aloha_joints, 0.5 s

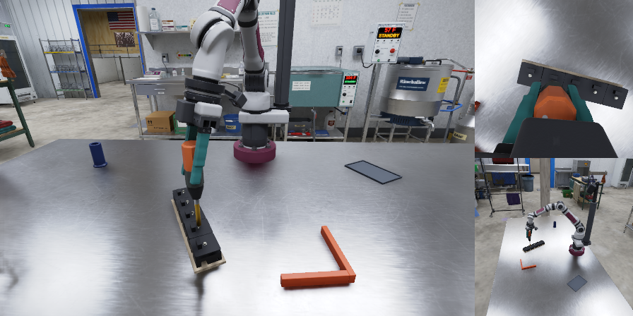R joints 9 37 81 -29 60 34, 495 -124 929, 14 -20 -97, -80 -60 1, 33. Camera 896 -5 1137, -91 -7 -40, -7 100 -1
[0.163, 0.648, 1.420, -0.502, 1.055, 0.600, 0.42]

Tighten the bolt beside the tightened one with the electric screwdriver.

[0.167, 0.661, 1.395, -0.501, 1.069, 0.586, 0.00]
